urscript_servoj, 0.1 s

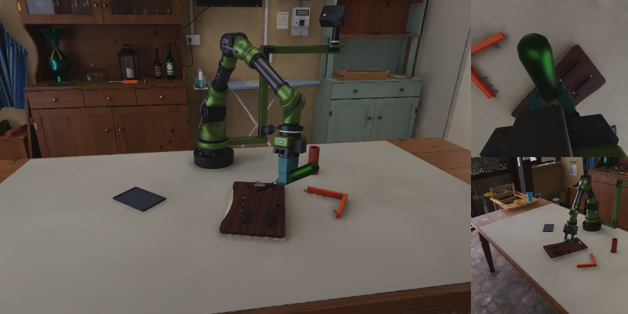R joints -21 29 6 93 -31 59 -20, 450 179 118, 20 -7 -98, 62 -77 18, 33. Camera 1257 -93 507, -92 14 -36, 15 99 0
servoj([-0.3598, 0.5098, 0.1114, 1.6277, -0.5382, 1.0294, -0.3494])
rq_move(166)

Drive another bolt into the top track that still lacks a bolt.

servoj([-0.3941, 0.5630, 0.0832, 1.5444, -0.5321, 1.1244, -0.2477])
rq_move(255)
